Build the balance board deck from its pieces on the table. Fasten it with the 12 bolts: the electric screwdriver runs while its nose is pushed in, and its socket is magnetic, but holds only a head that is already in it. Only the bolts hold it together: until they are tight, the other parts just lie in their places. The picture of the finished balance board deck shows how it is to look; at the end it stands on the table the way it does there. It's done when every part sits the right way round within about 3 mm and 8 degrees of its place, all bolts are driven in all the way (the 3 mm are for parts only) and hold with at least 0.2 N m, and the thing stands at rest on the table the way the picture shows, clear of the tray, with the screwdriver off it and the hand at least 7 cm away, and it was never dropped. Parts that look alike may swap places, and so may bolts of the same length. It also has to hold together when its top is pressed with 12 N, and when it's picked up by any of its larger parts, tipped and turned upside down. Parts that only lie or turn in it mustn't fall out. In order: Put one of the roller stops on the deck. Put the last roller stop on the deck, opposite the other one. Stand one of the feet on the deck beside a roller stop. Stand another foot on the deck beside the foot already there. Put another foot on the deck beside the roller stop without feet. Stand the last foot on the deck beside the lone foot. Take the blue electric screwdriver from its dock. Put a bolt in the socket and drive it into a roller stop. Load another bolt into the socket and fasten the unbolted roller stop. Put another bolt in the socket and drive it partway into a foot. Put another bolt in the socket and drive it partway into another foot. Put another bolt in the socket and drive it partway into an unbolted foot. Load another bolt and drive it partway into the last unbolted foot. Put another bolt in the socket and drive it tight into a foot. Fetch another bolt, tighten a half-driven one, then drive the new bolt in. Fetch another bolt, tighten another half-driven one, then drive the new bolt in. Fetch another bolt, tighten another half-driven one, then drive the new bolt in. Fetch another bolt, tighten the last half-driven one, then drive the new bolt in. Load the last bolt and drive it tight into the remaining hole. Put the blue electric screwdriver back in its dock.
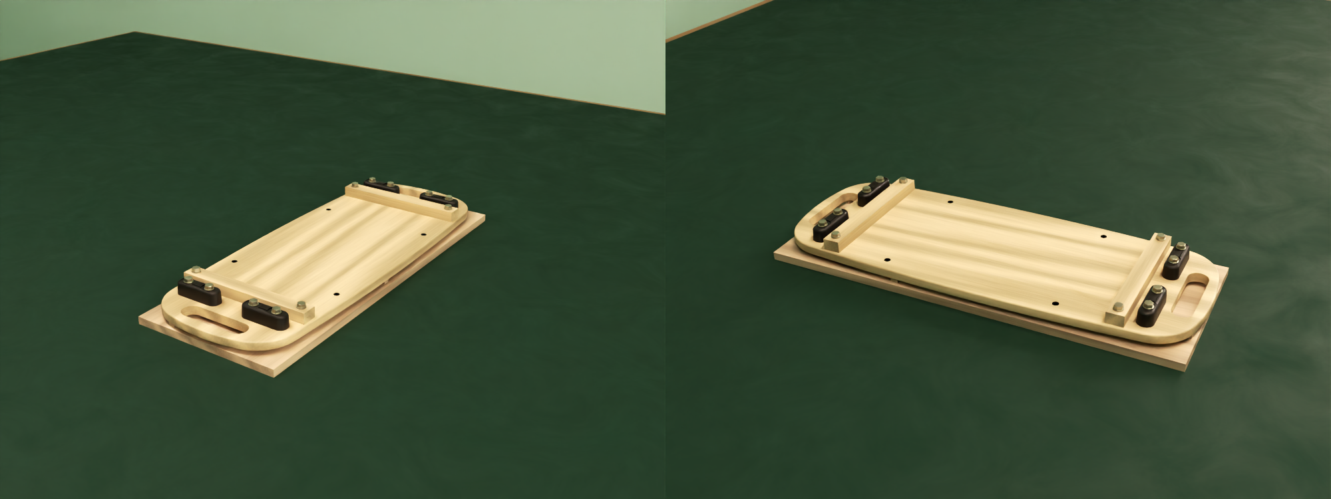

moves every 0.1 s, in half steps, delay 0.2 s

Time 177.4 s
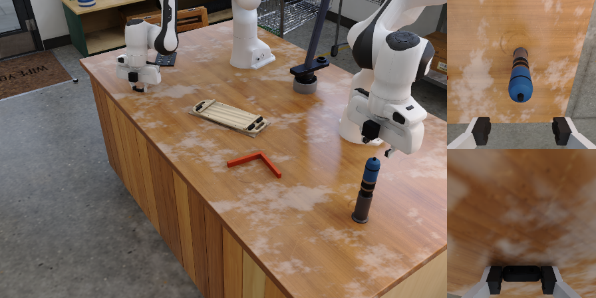C537 R407726654494599485593500462038e463590706 L595665464502600499554498416062e653569560

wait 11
R500500500504500499500
R499498498514500495500
R499498498525500490500
R499498498537500486500
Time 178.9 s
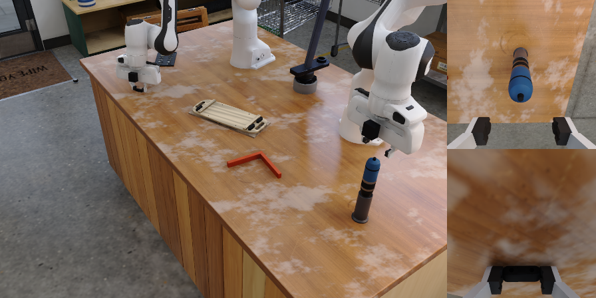C537 R407726654494599486593500462036e464590706 L595665464502600499554498416062e653569560

R500496497544500483500
R502496499549500482500
R500496500549500482500
R499496498549498482500
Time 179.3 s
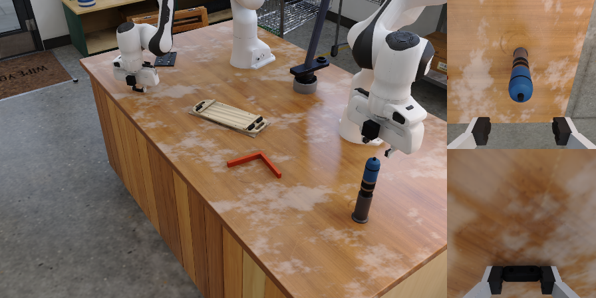C537 R407726654504599510593500462036e466590697 L595665464502600499554498416062e653569560

R499496498551498481500e484552450
R499496498551500481500
R499498498549500482500
R500498497543500484500
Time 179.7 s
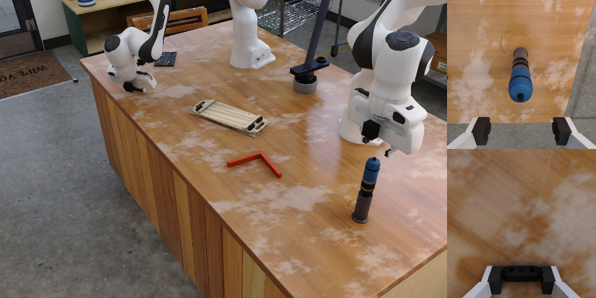C537 R407725653517589543593501463036e465598687 L595665464502600499554498416062e653569560

R502500499532500487500
R500500500521498492514
R499502498512498496500
hold
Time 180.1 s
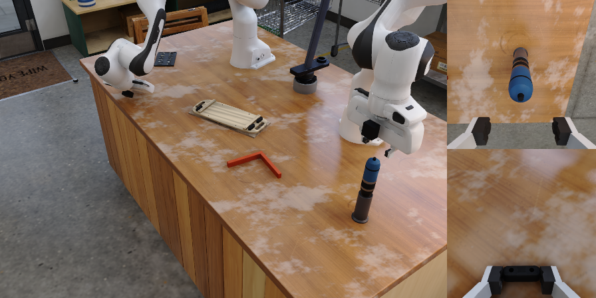C537 R406724653526570566593501462036e462611678 L595665464502600499554498416062e653569560

hold
hold
R502498499497500500500
R500498500491500504500
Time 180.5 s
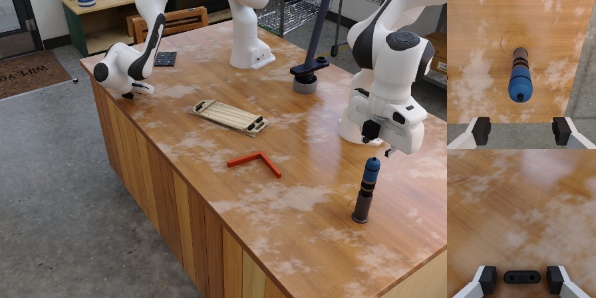C537 R406725653527566570593502463050e462614676 L595665464502600499554498416062e653569560

R499500498475500510500
R499502498457500516500
R499500498442500522500
R498498497433500526500
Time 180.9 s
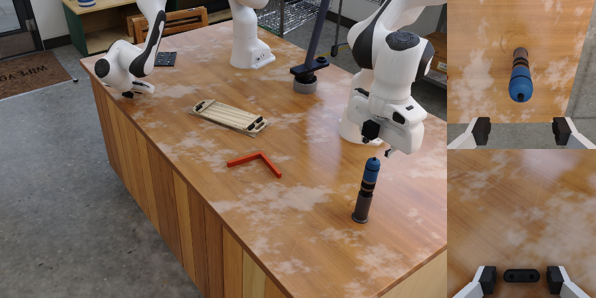C537 R406725653524572565593502463050e462609678 L595665464502600499554498416062e653569560

R499496496428502527500
R500496497434502525500
R499496498449502519500
R499496498468500513500
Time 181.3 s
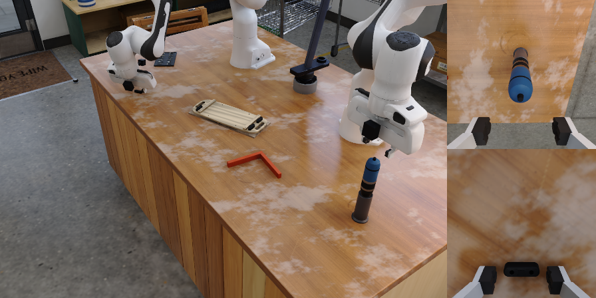C537 R406725652509596526593501463050e466593692 L595665464502600499554498416062e653569560

R498498501483500507500
hold
hold
hold
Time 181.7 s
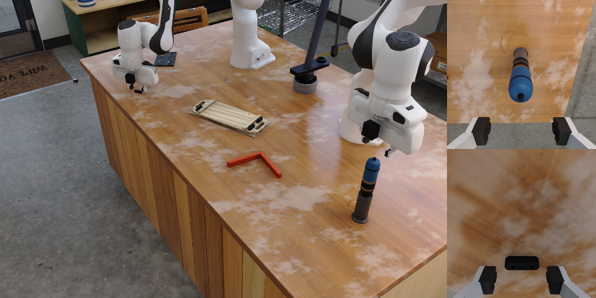C537 R406724652499600500593501463050e466589700 L595665464502600499554498416062e653569560

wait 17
R501500502
R502500503
R502504503
R502510503500498500500
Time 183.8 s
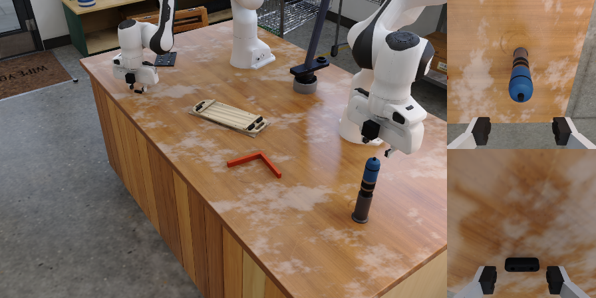C537 R406724652499600500593501462050e466589700 L595665464502600499554498416062e653569560

R501512502
R500508500
R499504498
hold
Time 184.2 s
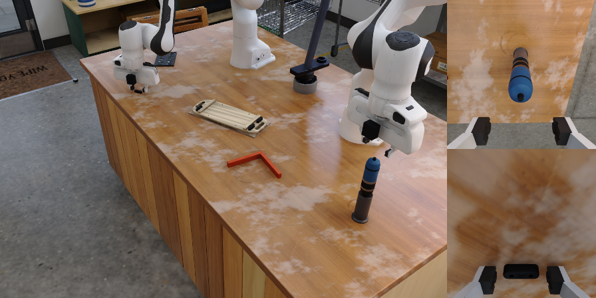C537 R406725653499600500593501463050e465589700 L595665464502600499554498416062e653569560

hold
R500498500500500500460
R500498500500500500460
R500500500500500500460
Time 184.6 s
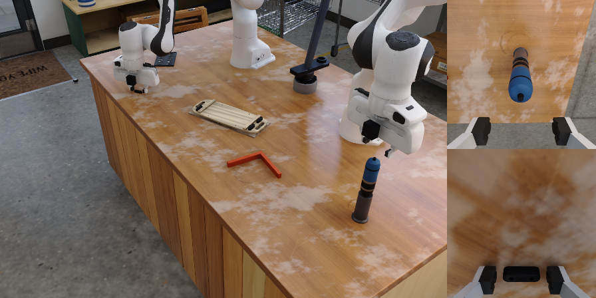C537 R406726653499600500593501463050e465590700 L595665464502600499554498416062e653569560

R500500500500500500464
hold
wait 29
R500496500
R500488500
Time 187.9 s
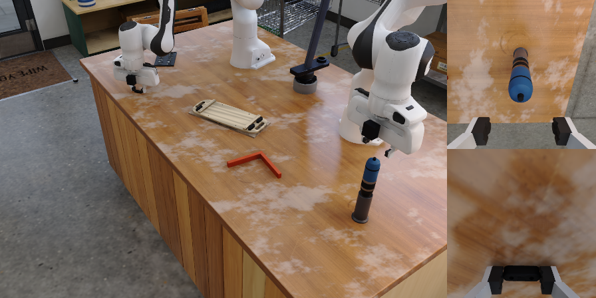C537 R406726653499600500593501463036e465590700 L595665464502600499554498416062e653569560

R503474498
R510464493
R520462483500496500500
R534464471500490500500
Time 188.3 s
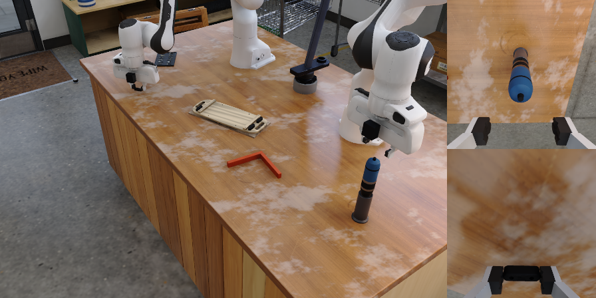C537 R407722652499600499593501463036e467588701 L595665464502600499554498416062e653569560

R552472456502484499500
R569484441502480499500
R582494437500474500500
R588494440500470500500
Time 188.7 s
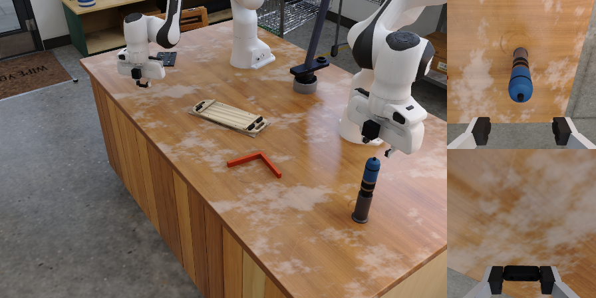C537 R416715645499600500596501471036e473582700 L595665464502600499554498416062e653569560

R591494445499464498500
R592496450499458498500
R595496457499454498500
R599494464500448500500
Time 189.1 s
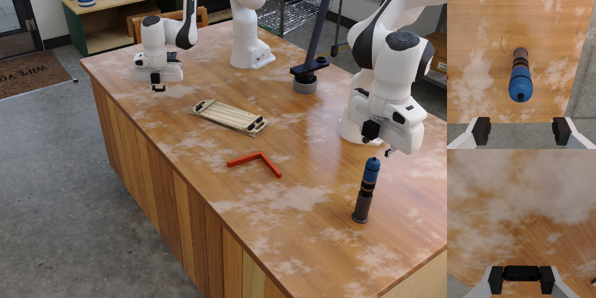C537 R435714633499600499600501496036e479579696 L595665464502600499554498416062e652569560

R604494470500442500500
R604496478502436499500
R600494483502434499500
R598496487500434497500
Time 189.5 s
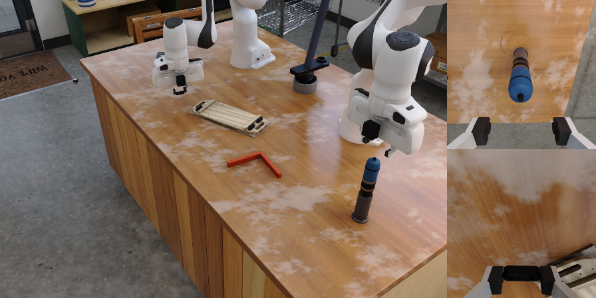C537 R457713626499600499593501536036e485577694 L595665464502600499554498416062e653569560

R588502489499440498500
R570512495499452498500
R547520496499468498500
R523526498502484499500
